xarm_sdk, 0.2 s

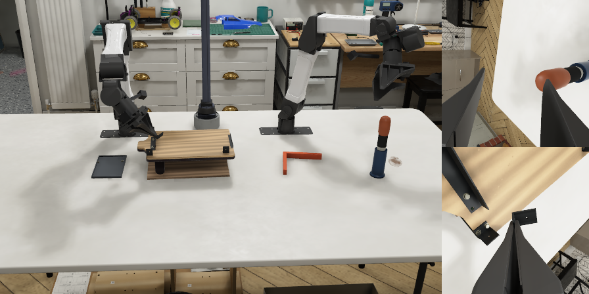R 381 -173 146, 20 60 -77, 7 78 62, 1. L 388 518 277, 78 -15 -61, -61 3 -79, 61. Camera 1876 -40 835, -90 5 -44, 5 100 0
right.set_servo_cartesian([381.4, -173.2, 146.3, 141.1, 6.3, 169.6])
right.set_gripper_position(16)
left.set_servo_cartesian([387.7, 517.5, 276.8, -127.4, -4.0, -98.1])
left.set_gripper_position(696)

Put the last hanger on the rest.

right.set_servo_cartesian([359.0, -129.8, 155.0, 136.2, 6.7, 179.2])
right.set_gripper_position(0)
left.set_servo_cartesian([392.1, 495.3, 291.0, -128.6, 6.9, -105.0])
left.set_gripper_position(639)
